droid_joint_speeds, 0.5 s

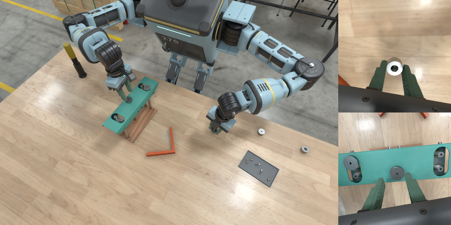R joints 125 24 -80 95 -83 93 -22, 510 -56 213, 0 14 -99, 100 7 1, 40. L joints 119 73 -98 121 89 -78 33, 422 333 70, 0 -10 -100, 26 96 -9, 30. Torso joints 358. Base. Camera 904 369 901, -47 -27 -84, -46 89 -2

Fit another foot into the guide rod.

[-0.27, 0.48, 0.34, 0.37, 0.19, -0.45, -0.09, 0.60, 0.05, -0.09, 0.18, 0.04, 0.57, 0.35, 0.02, 0.87, 0.000, 0.000, 0.000, 0.000]
